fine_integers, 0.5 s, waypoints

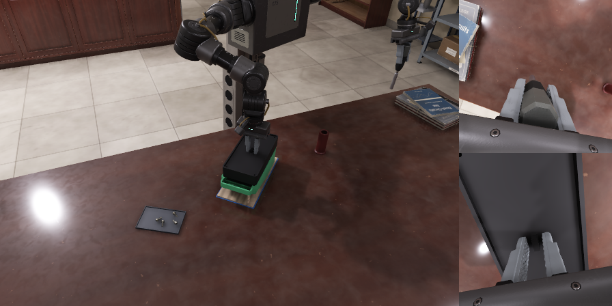R 465 -483 125, 0 0 -100, -89 -45 0, 20. L 618 181 331, 23 -4 -97, -14 -99 1, 29. Base. Camera 1159 -1177 922, -59 49 -64, 64 76 0
46470,-48336,12535,-26692,16517,27,2034,61801,18119,33137,30900,-2139,3666,2900,0,0,0

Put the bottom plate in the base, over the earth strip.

46372,-48350,17761,-26659,16515,-25,5034,61766,18102,33232,30901,-2139,3671,0,-1,0,-1
